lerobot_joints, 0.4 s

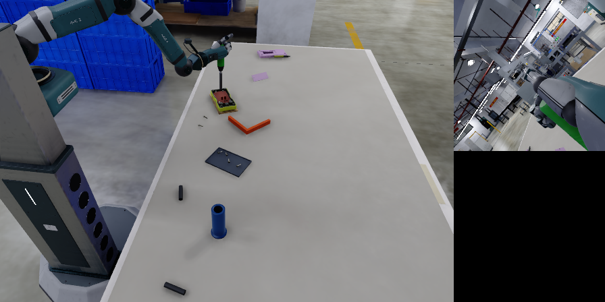R joints 47 71 81 -68 91, 603 -539 1018, 98 -17 11, -18 -98 5, 0, tips 67 94 79, 22 43 77, 5 42 75. Torso joints 710. Base. Camera -722 -729 1551, 74 10 -66, 13 -99 0
{"j1.pos": 47.3, "j2.pos": 70.7, "j3.pos": 80.9, "j4.pos": -68.2, "j5.pos": 91.3, "grip.pos": 0, "thumb_x.pos": 67.2, "thumb_y.pos": 94.2, "thumb_z.pos": 79.1, "index_x.pos": 21.9, "index_y.pos": 43.3, "index_z.pos": 76.9, "middle_x.pos": 4.7, "middle_y.pos": 42.3, "middle_z.pos": 75.2, "t1.pos": 710.3, "forward.pos": 0.0, "left.pos": 0.0, "turn_left.pos": 0.0}

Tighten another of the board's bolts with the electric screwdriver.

{"j1.pos": 51.8, "j2.pos": 68.0, "j3.pos": 91.2, "j4.pos": -75.7, "j5.pos": 91.1, "grip.pos": 0, "thumb_x.pos": 63.7, "thumb_y.pos": 95.7, "thumb_z.pos": 79.5, "index_x.pos": 21.7, "index_y.pos": 43.6, "index_z.pos": 70.5, "middle_x.pos": 5.0, "middle_y.pos": 43.2, "middle_z.pos": 69.0, "t1.pos": 710.3, "forward.pos": 0.0, "left.pos": 0.0, "turn_left.pos": 0.0}
